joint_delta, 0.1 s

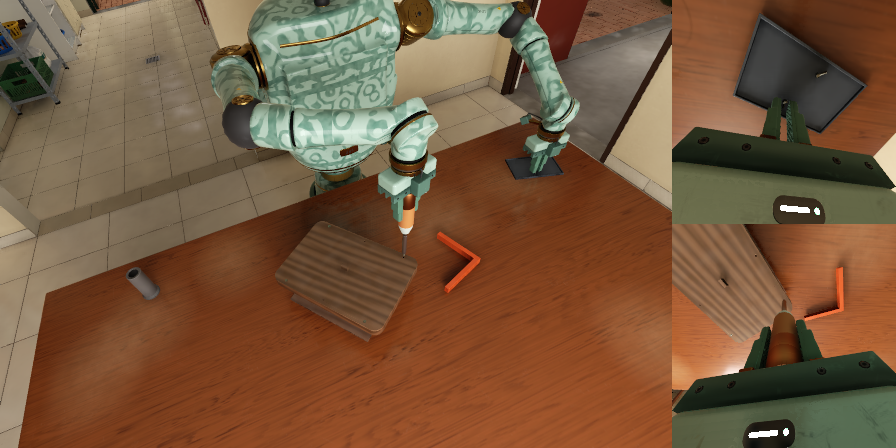R joints 106 10 -96 75 133 -107 83, 531 -22 265, 0 0 -100, -27 96 0, 34. L joints 42 81 -65 89 101 -70 24, 370 536 23, 0 0 -100, 7 100 0, 10. Torso joints 318. Base. Camera 988 -295 840, -64 17 -75, 37 92 -11

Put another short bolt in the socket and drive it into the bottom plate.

R496501499501496503499490 L497495499493497506495501 B500500500
